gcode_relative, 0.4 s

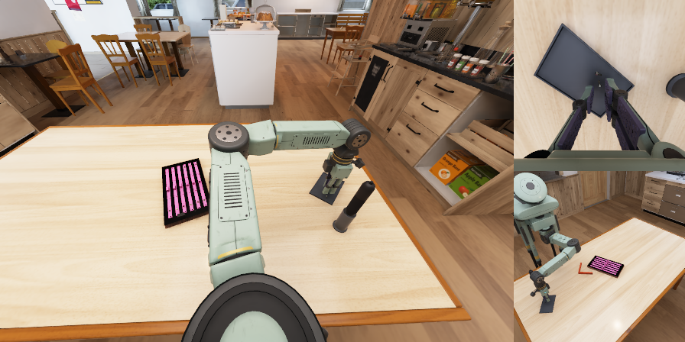R 659 -299 34, 0 0 -100, -100 0 0, 18. Base. Head -2 45. Camera 237 -3 559, 71 -2 -71, -4 -100 0

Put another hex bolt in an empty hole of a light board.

G91 G1 X-1.2 Y1.1 Z-6.5 A0.0 B0.0 C-1.1 S10.3
